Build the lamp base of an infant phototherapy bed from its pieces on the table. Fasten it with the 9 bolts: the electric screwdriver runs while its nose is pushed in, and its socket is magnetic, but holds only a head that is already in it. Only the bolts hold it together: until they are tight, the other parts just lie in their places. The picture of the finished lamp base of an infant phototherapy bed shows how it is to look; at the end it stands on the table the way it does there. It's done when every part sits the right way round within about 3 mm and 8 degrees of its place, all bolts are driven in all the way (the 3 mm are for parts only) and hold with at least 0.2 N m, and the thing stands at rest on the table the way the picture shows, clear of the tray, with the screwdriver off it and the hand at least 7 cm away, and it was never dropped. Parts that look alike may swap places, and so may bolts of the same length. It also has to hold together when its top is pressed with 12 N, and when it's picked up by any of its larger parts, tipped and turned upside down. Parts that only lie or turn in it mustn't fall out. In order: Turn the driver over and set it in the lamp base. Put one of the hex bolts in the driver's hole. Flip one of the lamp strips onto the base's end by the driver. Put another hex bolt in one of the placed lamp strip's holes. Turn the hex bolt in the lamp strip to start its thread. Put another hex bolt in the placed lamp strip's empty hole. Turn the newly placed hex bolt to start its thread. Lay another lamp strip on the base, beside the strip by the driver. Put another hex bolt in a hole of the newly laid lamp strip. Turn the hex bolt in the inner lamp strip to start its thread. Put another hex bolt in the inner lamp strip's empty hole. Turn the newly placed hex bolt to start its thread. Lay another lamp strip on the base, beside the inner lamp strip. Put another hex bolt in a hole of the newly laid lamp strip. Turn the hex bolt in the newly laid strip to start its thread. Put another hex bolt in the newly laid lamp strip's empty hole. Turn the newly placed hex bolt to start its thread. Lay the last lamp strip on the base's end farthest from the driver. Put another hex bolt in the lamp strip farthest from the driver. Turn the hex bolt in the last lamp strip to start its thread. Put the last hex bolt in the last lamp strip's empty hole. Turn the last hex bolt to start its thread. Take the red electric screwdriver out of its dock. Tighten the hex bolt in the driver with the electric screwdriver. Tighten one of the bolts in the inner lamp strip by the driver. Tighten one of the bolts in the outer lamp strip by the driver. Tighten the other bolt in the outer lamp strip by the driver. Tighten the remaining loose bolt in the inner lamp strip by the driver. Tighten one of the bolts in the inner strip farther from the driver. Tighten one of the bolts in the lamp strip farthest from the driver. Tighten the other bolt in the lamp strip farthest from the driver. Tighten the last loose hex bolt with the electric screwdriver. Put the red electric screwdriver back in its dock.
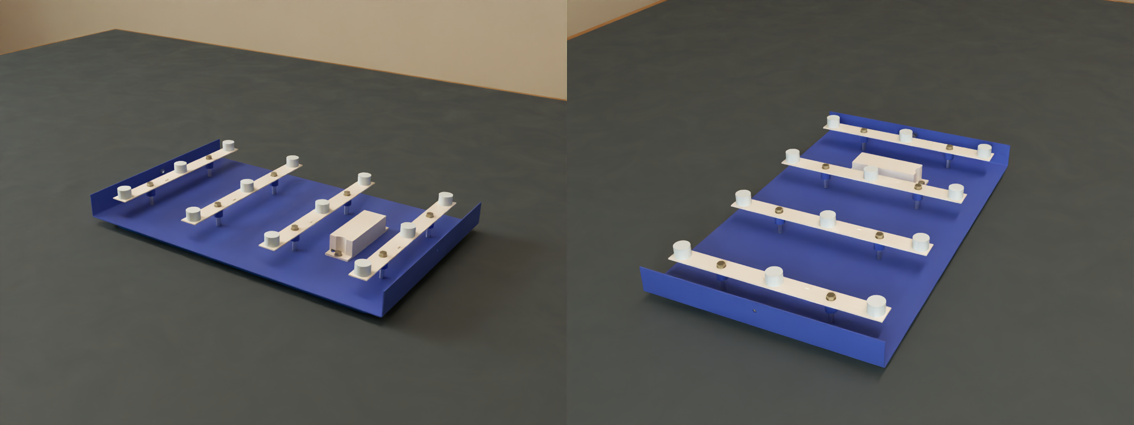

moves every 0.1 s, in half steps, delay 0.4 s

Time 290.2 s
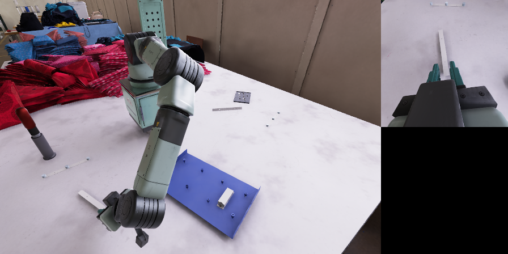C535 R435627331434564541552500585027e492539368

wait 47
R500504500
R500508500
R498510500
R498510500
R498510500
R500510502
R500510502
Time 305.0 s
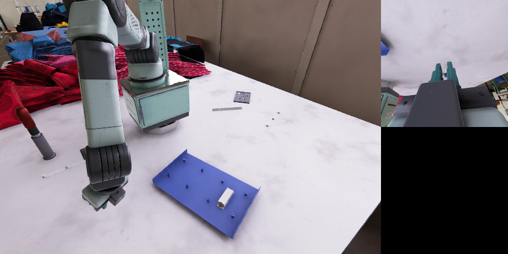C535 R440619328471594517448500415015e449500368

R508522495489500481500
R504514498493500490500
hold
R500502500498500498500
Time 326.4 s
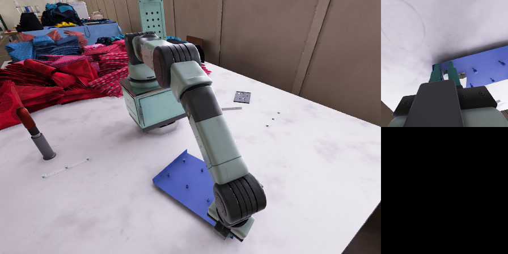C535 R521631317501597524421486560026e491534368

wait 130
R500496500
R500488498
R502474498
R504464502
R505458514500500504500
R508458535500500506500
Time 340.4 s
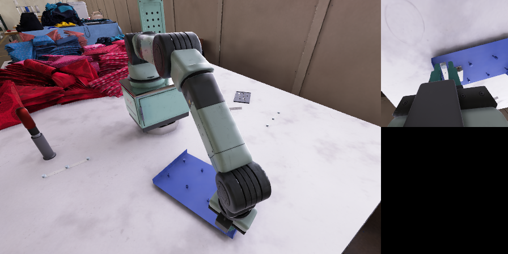C535 R522623318499597523422485560020e492528369

R520494601499498516500
R522494602499498514504
R524494602499498512500
R526494602499498512500
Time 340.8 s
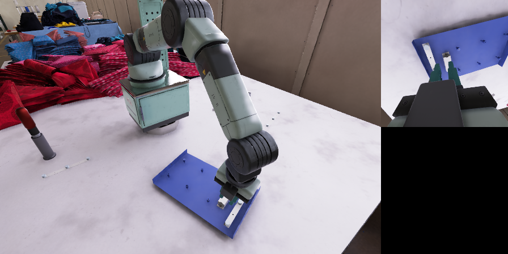C535 R525618335491597522423479560020e498512377

R522494600497500512500
R522492600497500510500
R522492600498498508500
R526494602498496506500
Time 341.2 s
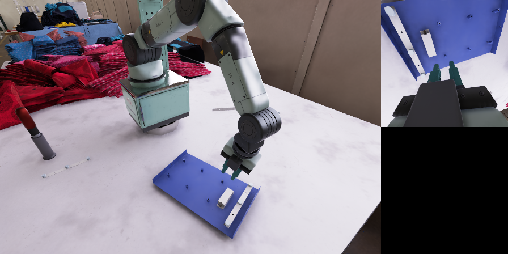C535 R530617358480596521424472559024e510501391

R526496600500492506500
R528498604500488504500
R526502600500482502500
R528506598502478500500
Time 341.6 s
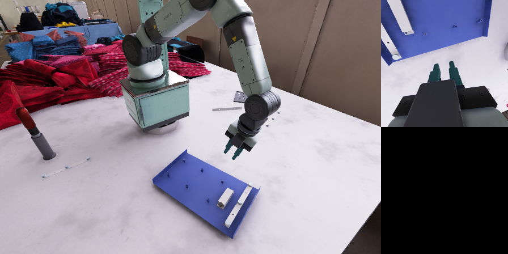C535 R534616377475595518425469559024e515496401

R528504600504474500500
R526502598504474498500
R526502600502474496500
R528504602502474496500
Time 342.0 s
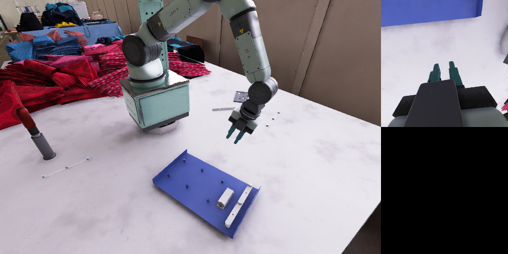C535 R539616398471595515420468551024e520492414

R526504598502472496500
R526504596502472496500
R526504596502472494500
R528506598502472494500
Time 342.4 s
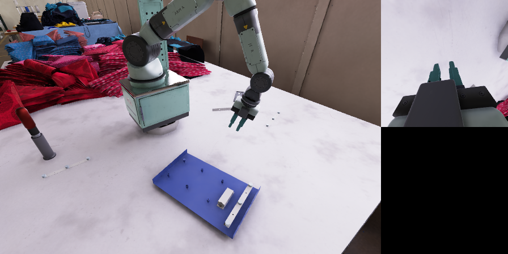C535 R545616418470595511412468535024e524490426

R528508600502474492500e509506551
R528510600502474492500
R528510600502472492500
R530512600502472492500
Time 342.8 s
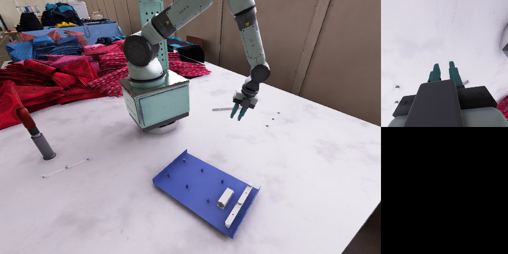C535 R550617438471596507406471516024e527490438

R528512600505472490500
R528512598505472488500
R528512598503472488500
R530512598501472488500
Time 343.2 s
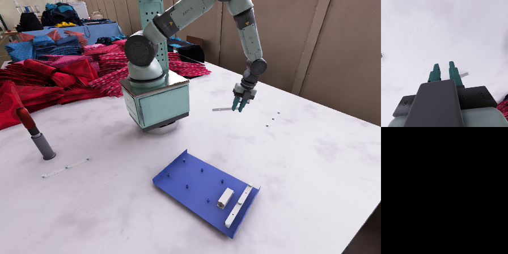C535 R556619459476597503403476496024e529492450

R528512598501472488500
R526512600501472486500
R526514600501472486500
R526514600499472486500
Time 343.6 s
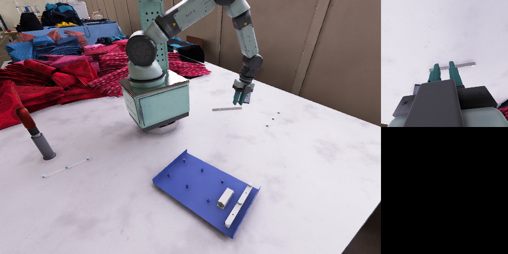C535 R562622479482598501404483477024e530495462

R528516596497472484500
R528518590497474484500
R524520572497480488500
R517522553499486492500
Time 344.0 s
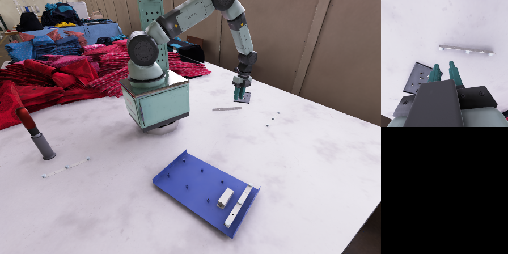C535 R567625500491600499410492458024e529499476

R510520529498492494500
R505516514
R502508504500498498500
hold
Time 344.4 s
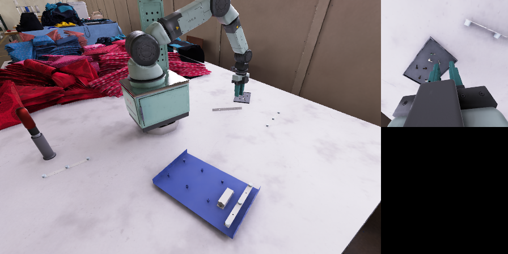C535 R572628517501600495418498443024e527506490

hold
hold
hold
hold
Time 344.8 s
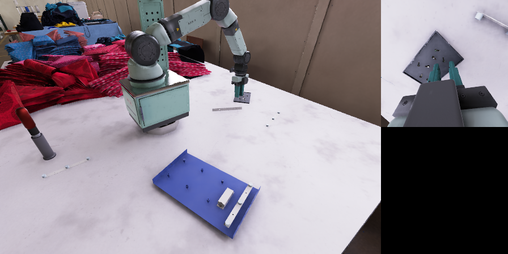C535 R573631519504600495419500441024e527510493

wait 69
R500500500500500500492
R500502500
R498506500
R500508500500500500494
R500510500
R502510500
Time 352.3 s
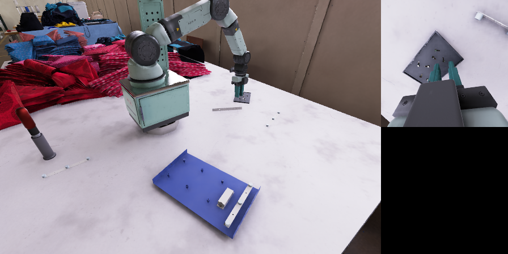C535 R573631519504600495419500441016e527510493

R500510500
R500510500
R500510498
R500508498
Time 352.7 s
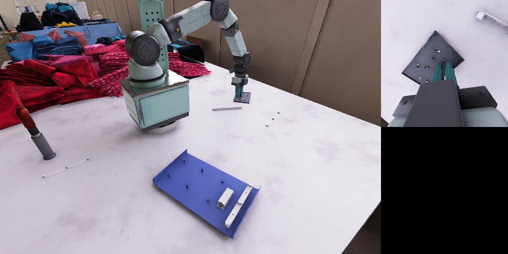C535 R573633519504600495419500441010e527511493

hold
hold
hold
hold
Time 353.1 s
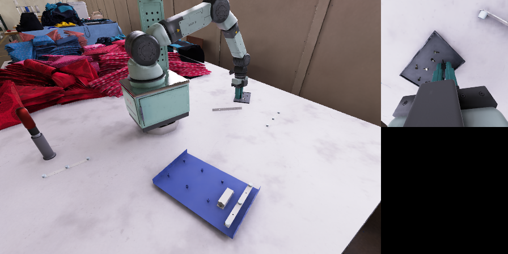C535 R573635519504600495419500441010e528513493

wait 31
R500500500500500500497
R500500500500500500497
hold
R500500500500500500497
R500500500500500500497
hold
hold
hold
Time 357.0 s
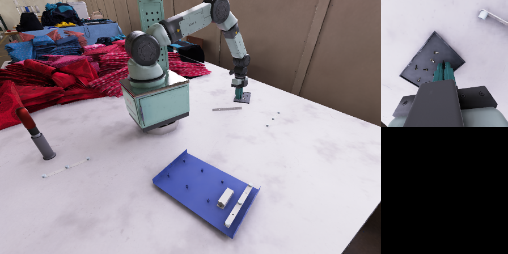C535 R573635519504600495419500441007e528513493

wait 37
R500494500
R498488498
R498474496
R499466490500498500500
R497458478500490500500
R491458457500482502500
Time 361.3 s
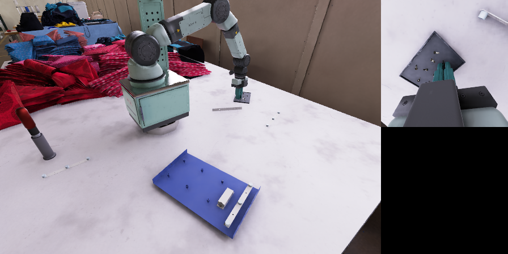C535 R573634519504600495419500441006e528513493

R488464433500474502500
R485474413498468502500
R482480401498464502500
R480482399498462502500
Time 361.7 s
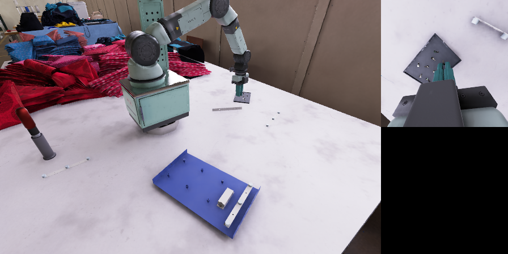C535 R572627516504600496422500437006e526504489

R482486397498462502500e505466418
R483488393498460502500
R479490390498460504500
R477490390498460504500
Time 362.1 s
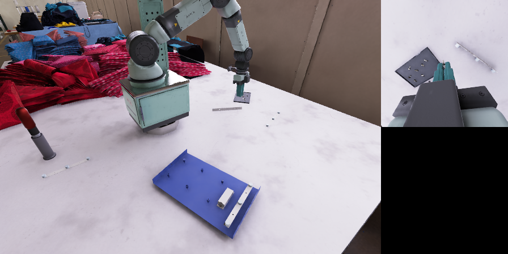C535 R570622500504600496436499423006e527497480

R477490388496462506500
R481490391492462505500
R483490389485462509500
R481490387481462513500
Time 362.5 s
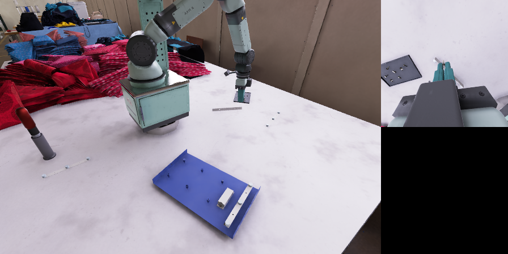C535 R566619479504600495460497408006e527490463

R479492386477464517500
R477494384475462518500
R479494386473462518500
R479494388473464520500
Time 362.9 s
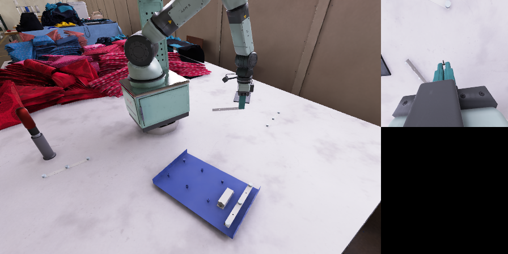C535 R562617456502600491487491401006e525486449

R479496388472464524500
R479498388474466526500
R481498389476466527500
R481498391476466529500
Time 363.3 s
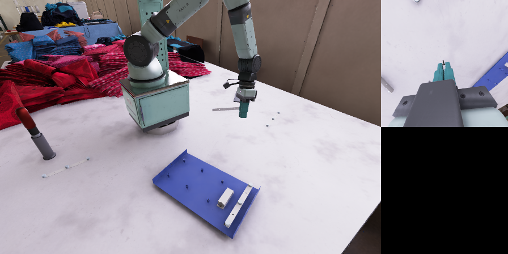C535 R557616432495596473516475405006e525486443

R479500386476468531500
R479502386476468533500
R479502388478470533500
R479502388478470535500
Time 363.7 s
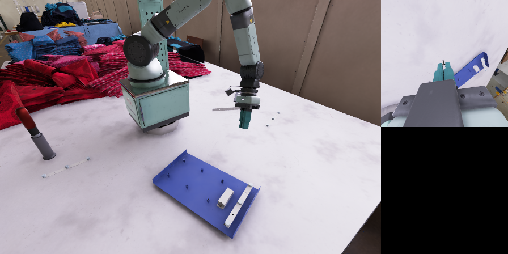C535 R553615409487588455544464418006e527489440

R479504392478474537500
R477506390478474539500
R479508394480476539500
R481508393482478539500
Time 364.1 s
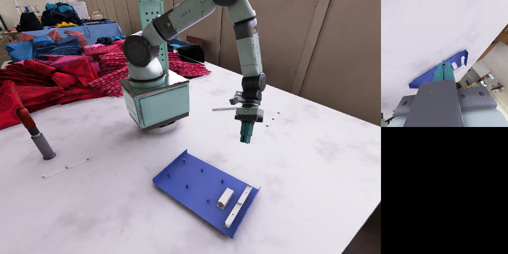C535 R549615386481576437569465437006e531496436

R482510401484480539500
R482512407484482535500
R488520431488486527500
R493524453491492517500
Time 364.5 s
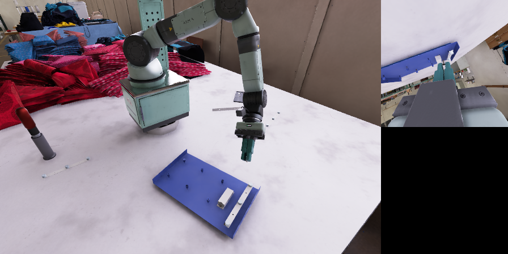C535 R544617361475557422588481457006e536510429

R498524476495496510500
R501520490
hold
hold
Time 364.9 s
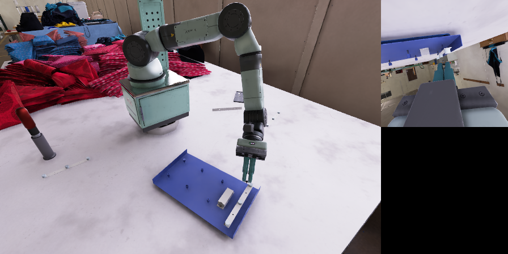C535 R541619345472544415595497468006e537520425

hold
hold
hold
hold
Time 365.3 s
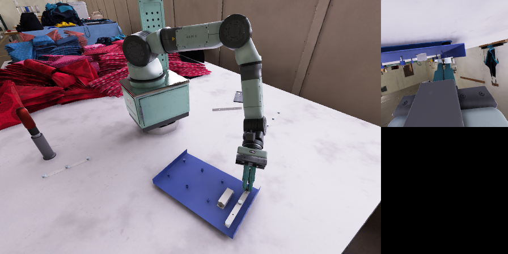C535 R541623342472541413595500469006e538526424

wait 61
R500502498
hold
R498502498
hold
hold
hold
hold
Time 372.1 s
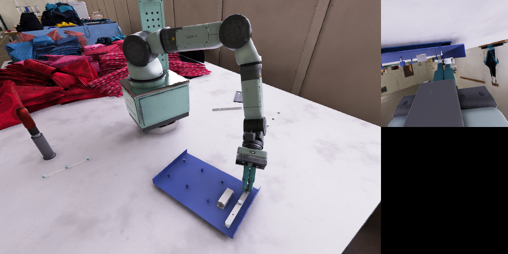C535 R541623341472541413595500470006e538526423

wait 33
R500502500
R500504500
R500504500
R500504500
hold
hold
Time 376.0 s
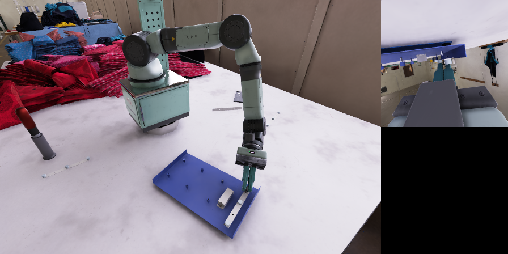C535 R541623341472541413595500470006e538526423

hold
hold
hold
hold
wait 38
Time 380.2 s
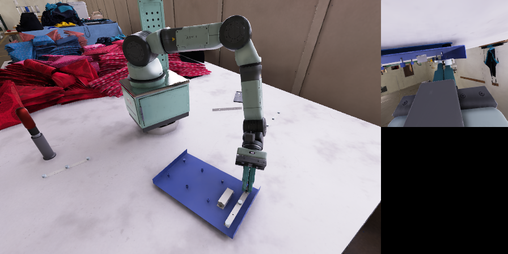C535 R541624341472541413595500469006e538527423

hold
R500502500
hold
R502502502
R504504500
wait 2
R498502500
hold
R496504500
hold
R496502502
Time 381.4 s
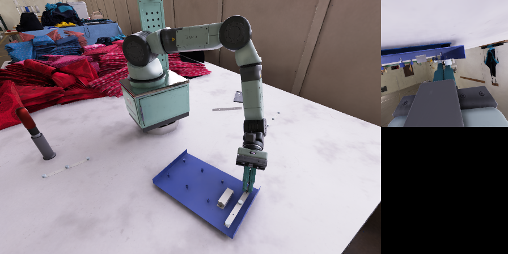C535 R541624341472541413595500469006e538527423

hold
R498504504
hold
R502504502
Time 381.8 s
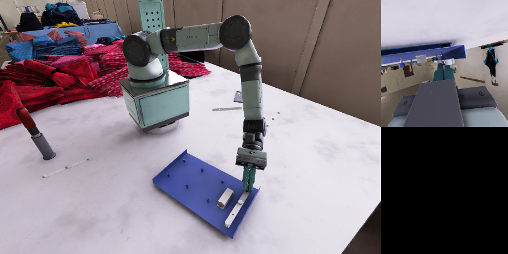C535 R541624341472541413595500470006e538527423

hold
hold
hold
hold
hold
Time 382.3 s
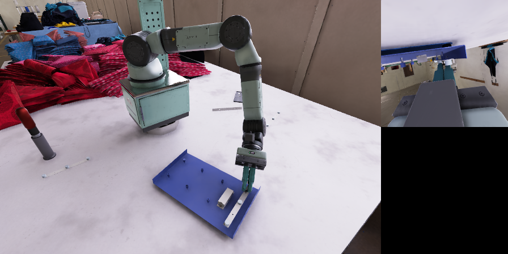C535 R541624341472541413595500469006e538527424

hold
hold
Re507508520
hold
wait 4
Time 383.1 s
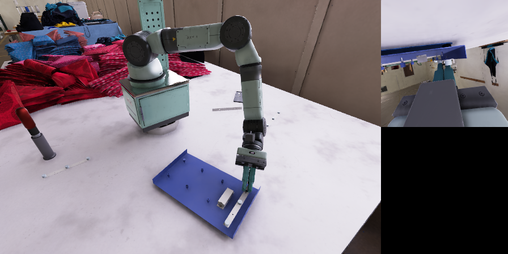C535 R541624341472541413595500469006e539528426

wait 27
R500502500
R500498500
R500496502
R500494502
hold
hold
R500498500
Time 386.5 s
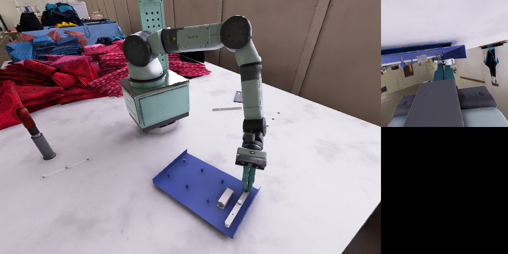C535 R541623341472541413595500470006e539528426

hold
hold
hold
hold
hold
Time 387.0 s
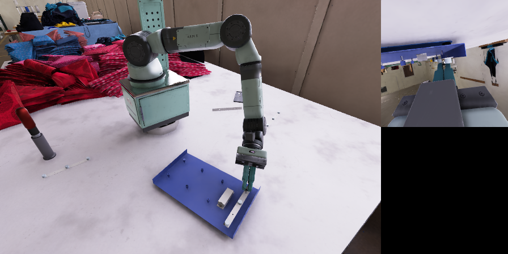C535 R541623342472541413595500470006e539527426

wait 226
R500502498
R502502496
R502502496
hold
hold
hold
hold
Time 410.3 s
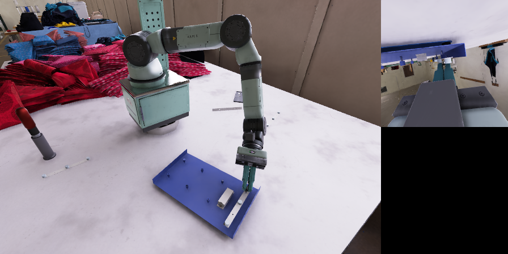C535 R541623341472541413595500470006e539527426

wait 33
R498500500
hold
hold
hold
hold
hold
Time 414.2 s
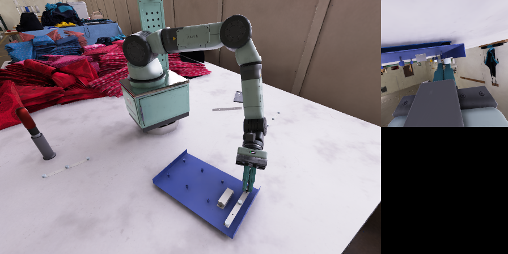C535 R541623341472541413595500469006e539527426

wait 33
R500502500
R500506500
R500508500
R500506500
R500504500
R500504500
R500504500
hold
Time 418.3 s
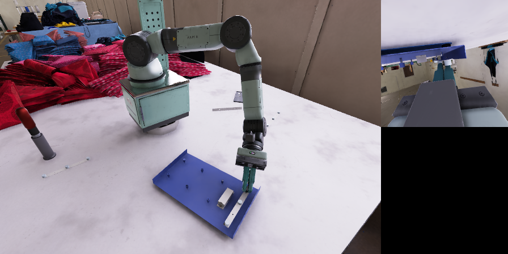C535 R541624341472541413595500470006e539528426

R498502500
hold
hold
hold
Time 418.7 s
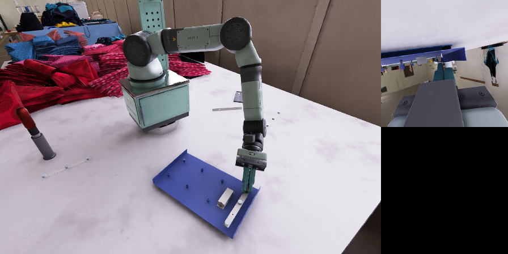C535 R541625341472541413595500470006e539529426

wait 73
R500502500
hold
R502502502
R502504500
hold
R500502498
hold
R498502498
